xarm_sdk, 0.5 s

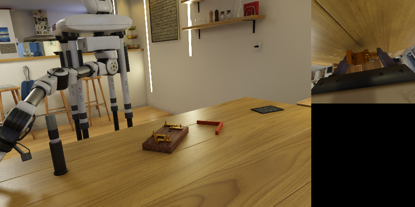R 703 -623 35, -14 -62 -77, 97 -23 0, 80. Base. Camera 1555 -451 399, -84 49 -24, 52 85 -7
arm.set_servo_cartesian([702.8, -622.7, 34.7, 179.9, 39.3, 76.9])
arm.set_gripper_position(615)
base.move(0.0, 0.0, 0.0)

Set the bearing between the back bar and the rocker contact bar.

arm.set_servo_cartesian([702.9, -622.9, 132.5, 179.8, 39.4, 76.8])
arm.set_gripper_position(537)
